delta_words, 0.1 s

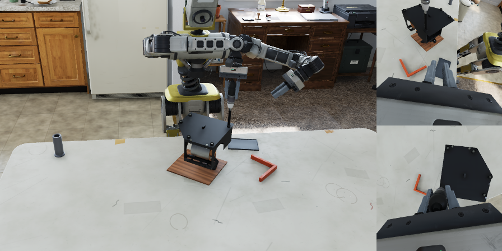R 197 697 1479, -4 94 -34, -99 0 14, 30. L 405 738 1596, -76 65 -10, -13 0 99, 17. Base. Camera 1037, 1 49 87, 100 -3 0

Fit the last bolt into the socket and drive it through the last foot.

R right 1 down 3 near 2 tipaway 1 close 30 L right 0
